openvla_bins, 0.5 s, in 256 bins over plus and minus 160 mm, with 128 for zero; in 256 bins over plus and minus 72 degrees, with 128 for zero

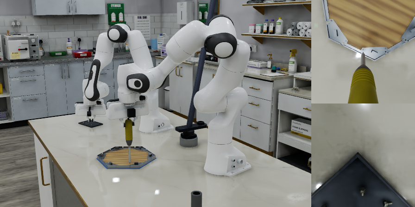R -428 109 2460, 2 97 23, -100 3 -5, 9. L -126 94 1713, 1 97 25, 90 -11 41, 34. Camera 707, -2 -97 -23

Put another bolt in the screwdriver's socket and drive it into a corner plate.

129 142 131 128 128 128 31 128 135 129 128 128 128 86
